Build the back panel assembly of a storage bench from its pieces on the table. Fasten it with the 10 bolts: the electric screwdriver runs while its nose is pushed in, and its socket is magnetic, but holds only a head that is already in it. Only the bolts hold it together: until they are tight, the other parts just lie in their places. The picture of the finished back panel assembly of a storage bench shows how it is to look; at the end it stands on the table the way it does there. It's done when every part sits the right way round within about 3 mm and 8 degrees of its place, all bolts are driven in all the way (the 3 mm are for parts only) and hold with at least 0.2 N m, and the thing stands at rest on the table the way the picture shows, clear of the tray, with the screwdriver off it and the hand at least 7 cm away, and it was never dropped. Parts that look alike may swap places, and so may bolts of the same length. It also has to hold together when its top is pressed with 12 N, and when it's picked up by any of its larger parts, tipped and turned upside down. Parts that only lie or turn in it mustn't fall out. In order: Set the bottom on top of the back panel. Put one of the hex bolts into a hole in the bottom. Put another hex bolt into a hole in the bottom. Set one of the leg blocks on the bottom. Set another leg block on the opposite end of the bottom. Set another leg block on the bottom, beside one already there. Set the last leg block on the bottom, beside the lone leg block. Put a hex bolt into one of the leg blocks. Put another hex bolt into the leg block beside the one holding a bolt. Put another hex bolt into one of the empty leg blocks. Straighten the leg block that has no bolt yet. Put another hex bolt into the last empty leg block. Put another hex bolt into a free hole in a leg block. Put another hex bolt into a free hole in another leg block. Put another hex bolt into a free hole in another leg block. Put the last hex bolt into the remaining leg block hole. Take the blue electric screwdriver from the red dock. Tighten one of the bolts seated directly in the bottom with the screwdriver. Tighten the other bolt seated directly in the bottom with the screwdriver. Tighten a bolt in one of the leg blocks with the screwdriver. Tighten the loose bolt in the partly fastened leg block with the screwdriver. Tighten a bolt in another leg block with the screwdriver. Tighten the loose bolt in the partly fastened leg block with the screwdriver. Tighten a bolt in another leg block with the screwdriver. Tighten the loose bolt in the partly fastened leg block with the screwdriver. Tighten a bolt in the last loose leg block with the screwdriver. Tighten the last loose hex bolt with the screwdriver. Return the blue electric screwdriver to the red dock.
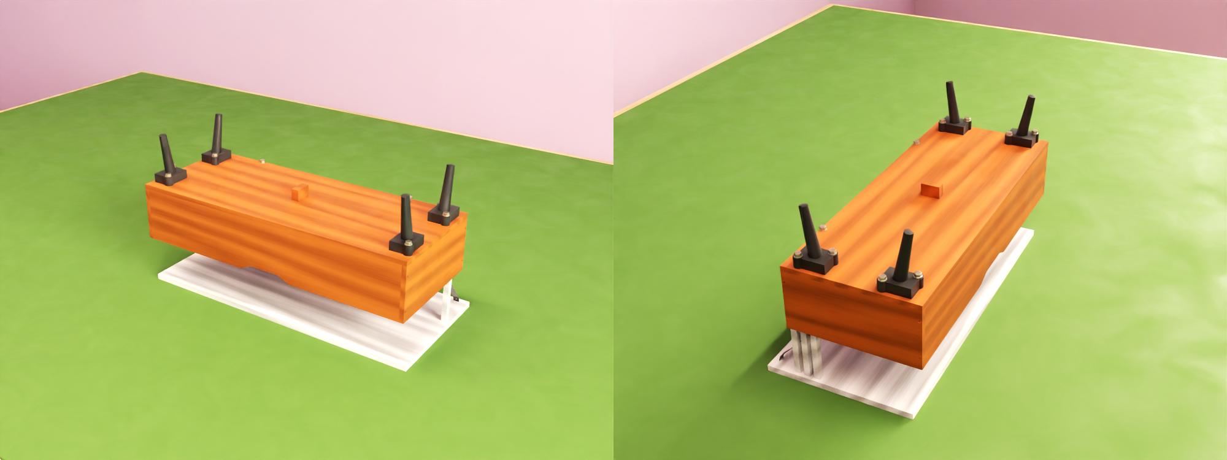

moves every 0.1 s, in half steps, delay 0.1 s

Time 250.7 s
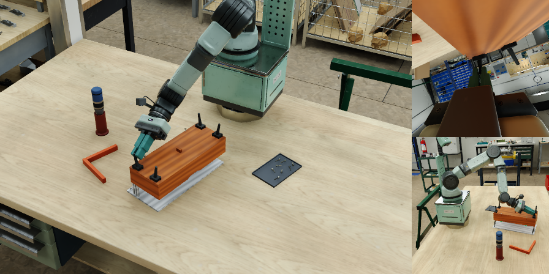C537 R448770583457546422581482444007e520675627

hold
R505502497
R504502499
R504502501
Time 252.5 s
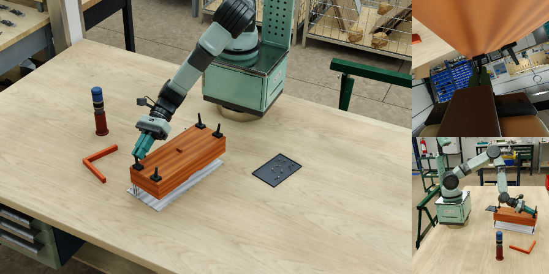C537 R449770583457546422581482444007e520675627

R502500499500500500500
R502502501
R500502500
R500504500
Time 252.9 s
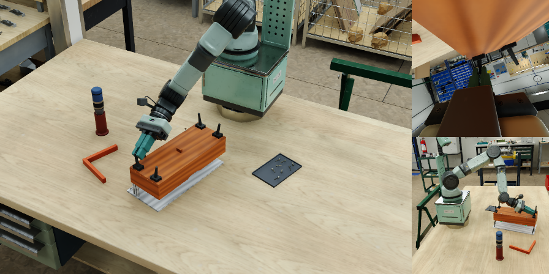C537 R449770583457545422581482444007e520675626

hold
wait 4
R501504498501500498514
R501504498501500498513
hold
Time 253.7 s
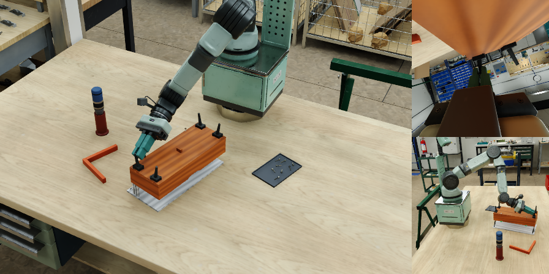C537 R449770583457545422581482444007e520676626

hold
hold
hold
hold
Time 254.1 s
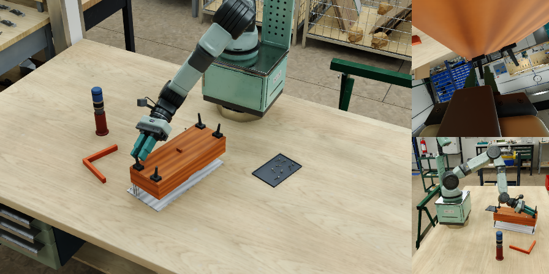C537 R449770583457546422581482444020e520676626

hold
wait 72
R502490509
R508472523
R512470524e520476510
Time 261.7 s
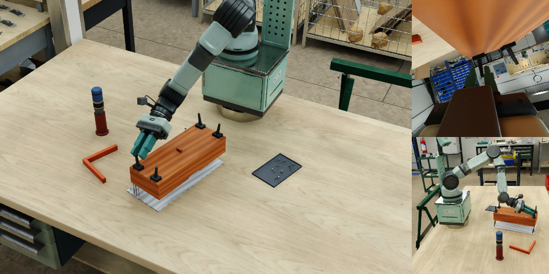C537 R449769584457546422581481444020e520675627

R507484512e540508493
Re554540481
Re559552478
Re558556480
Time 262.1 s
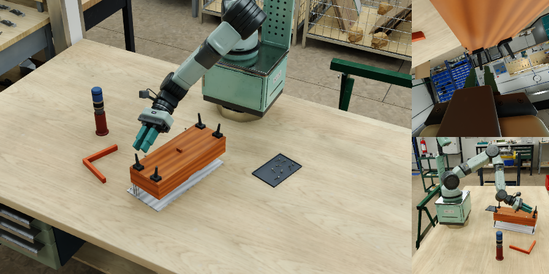C537 R451766587457546422581481444020e528676626

Re557562484
Re555566485
Re552570488
Re550574492
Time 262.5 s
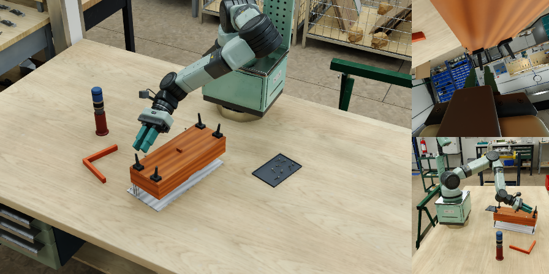C537 R451766587457546422581481444020e540689622

Re547578495
Re544582499
Re539584503
Re534586506
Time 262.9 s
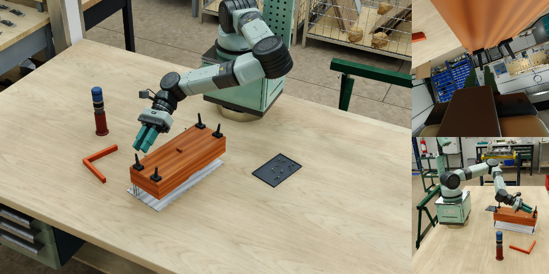C537 R451766587457547423581481444020e549705621

Re530590511
R504498499499500502508e529586515
R533492501502502501500e551548524
R568484502502504501500
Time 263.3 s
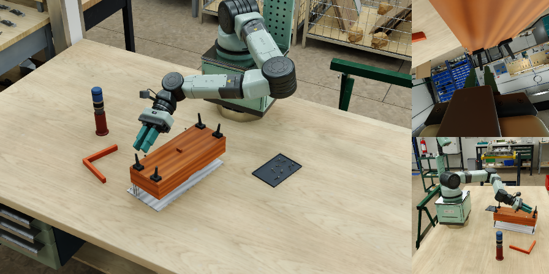C537 R452766587457547423581482444020e556724623

R590492498502508499500
R598506492505510497500
R600514492507510498500
R597516498509510498500
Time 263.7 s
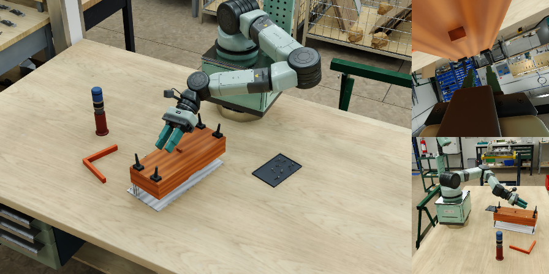C537 R471765586453549427577483439028e576720632

R600520501509510498500
R603524506509510498500
R600526509507512498500
R598526513507512498500
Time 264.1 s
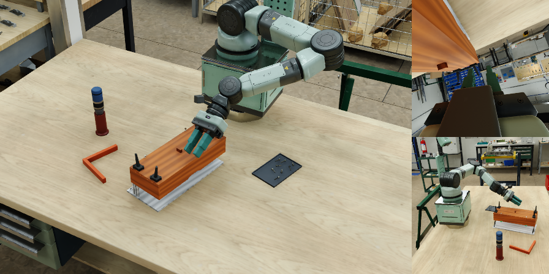C537 R493769587448554434572486432028e595713647

R595526518507510498500
R598528521509510497500
R593530524509510497500
R590532527507510498500
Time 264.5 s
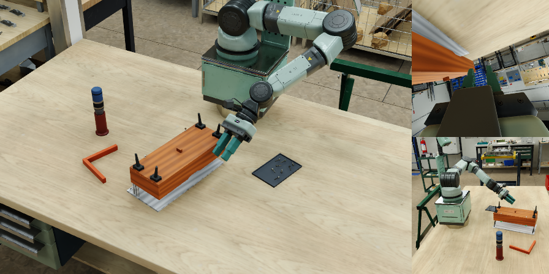C537 R513775590444558441566488426028e606704662

R592534534507510498500
R590532540509510498500
R589530543509510497500
R584532546507510496500
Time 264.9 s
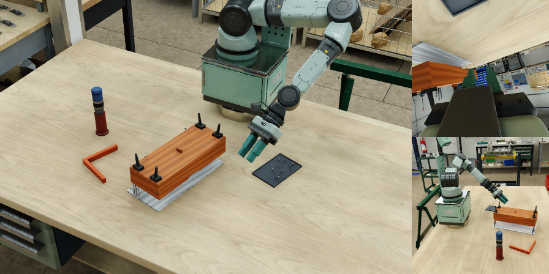C537 R533782598441562448561492421028e611696674

R583534552507510498500
R579534557509510498500
R578536561509510497500
R572536559507510496500
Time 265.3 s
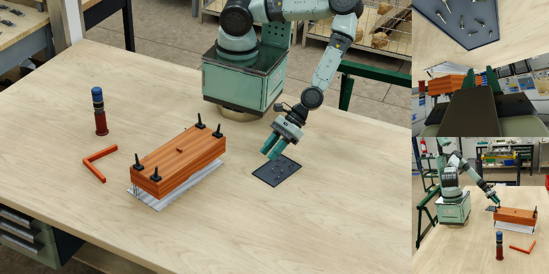C537 R551789609439566456555495416028e613691683

R560536558507508498500
R547532552507508498500
R534526541507506498500
R523520528504504499500e497496495
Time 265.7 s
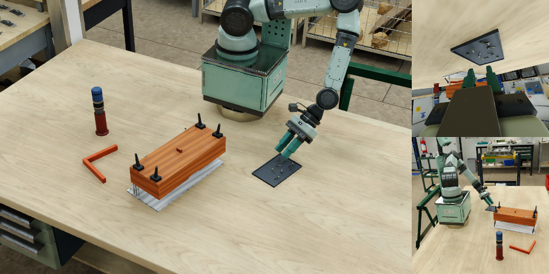C537 R563796621438569463549498413028e614690688

R512512514
hold
hold
hold
hold
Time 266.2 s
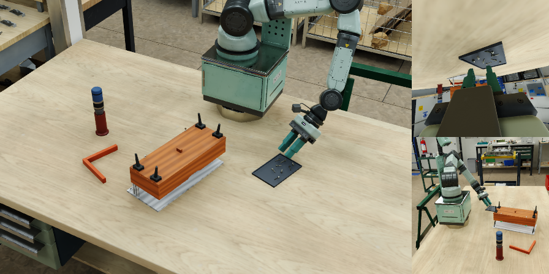C537 R566798624437569465548500413028e614689688

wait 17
R500504500500500500483
R498514499
R498520499
R500520500
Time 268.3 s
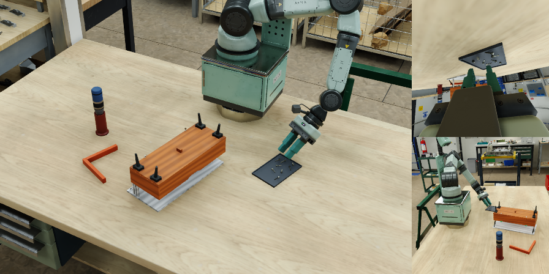C537 R565800624437569465548500413024e614691687

R500516500
R499512502
R499510502
R500510500
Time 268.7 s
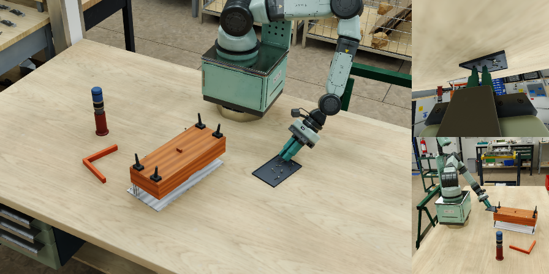C537 R565803624437569465548500412011e615694687

R500508500
R500506500
R500506500
hold
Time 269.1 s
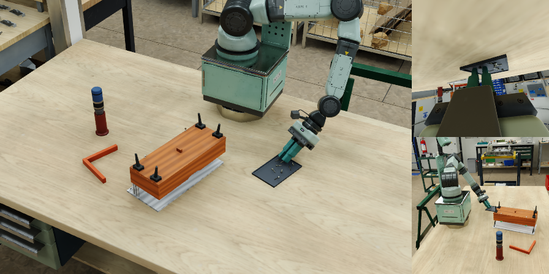C537 R565805624437569465548500412011e615695687

R500502500500500500489
hold
hold
hold
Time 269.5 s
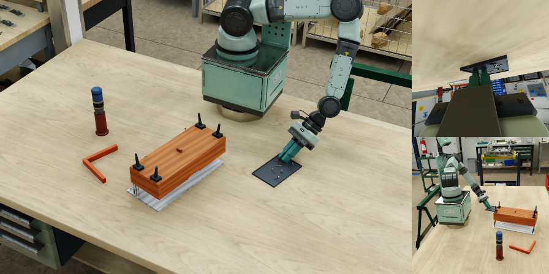C537 R565805624437569465548500412006e615696687

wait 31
R501500498
R501482498501500498500
R501456498501502496500
R492436491508504488500
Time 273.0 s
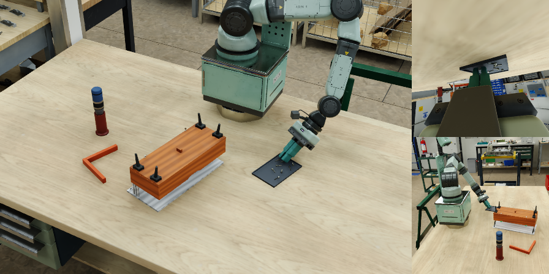C537 R565804624437570465548500412006e615694687

R481428486513508479500
R470428481517512472500
R463434478517512470500
R457442475518512468500
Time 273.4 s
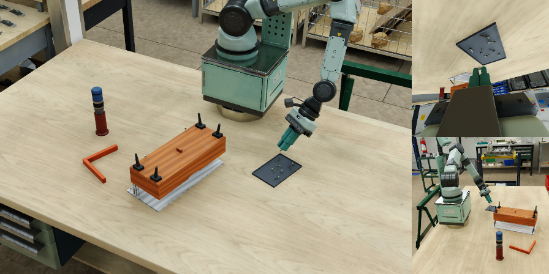C537 R562789621446580474544500410006e602671676

R453448476518510468500
R447452476519510466500
R445456475516512467500
R438458475514512467500
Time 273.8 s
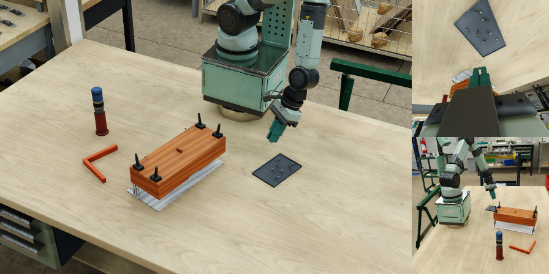C537 R552777616466593489537502407006e573650660

R437462481515510465500
R436464485515510465500
R433464488513512464500e370482495
R428468495513512464500
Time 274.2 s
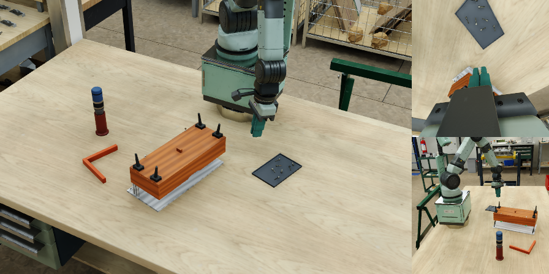C537 R538769612490600501530504405006e540641654

R427474501513510464500
R424478504511510464500
R421482508511510464500
R420486516511510464500
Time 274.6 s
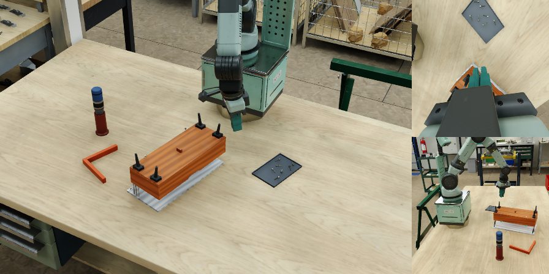C537 R523762612517598509523505403006e515640656

R426494524509508463500
R430508531509508463500
R437522537508508465500
R459542534506508473500
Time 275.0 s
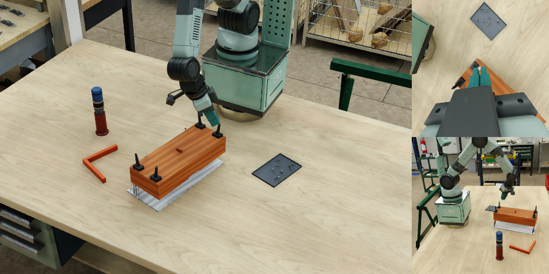C537 R506761617544589514519506402006e494646658

R482558524503506482500e449550483
R507550517503502490500
R521528513
R519512508
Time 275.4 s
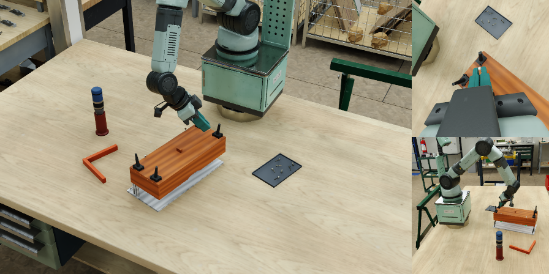C537 R502771622557581515516507401006e482655655

R508504502
hold
hold
hold
hold
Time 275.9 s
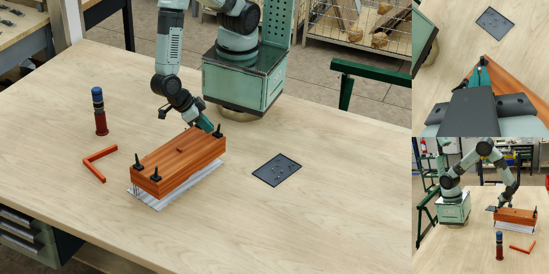C537 R504773623557581515516507402006e482656655

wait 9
R502504499
R504508499
R504508499
R502508501
hold
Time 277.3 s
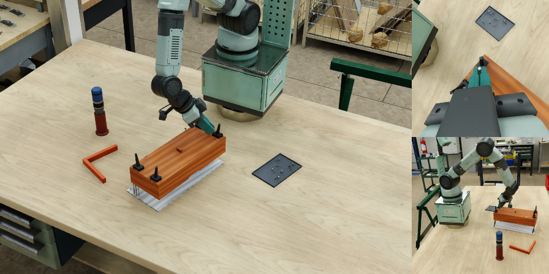C537 R505774623557581515516507402006e482656654

hold
R498502499
R498504499
R500504500
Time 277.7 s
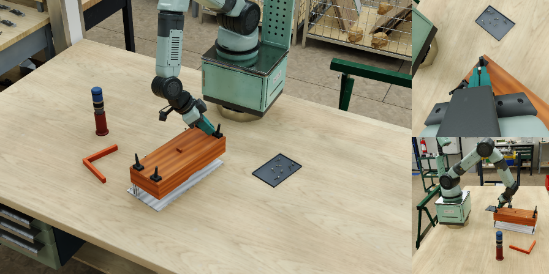C537 R505775623557581515516507402006e482657654

R500502500
R500502500
hold
hold
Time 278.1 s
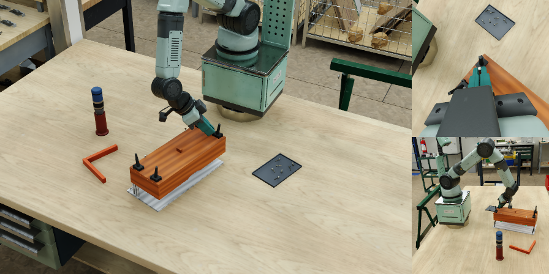C537 R505775623557581515516507402006e482657653

hold
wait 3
R501502498
R501506498
R502506501
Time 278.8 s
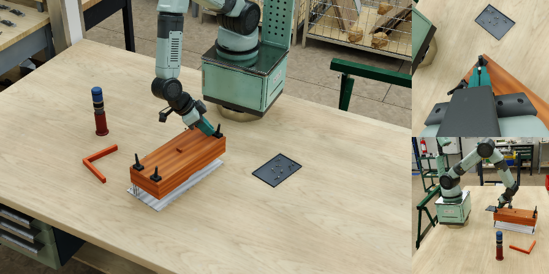C537 R505776623557581515516507402006e482658653

hold
hold
hold
hold
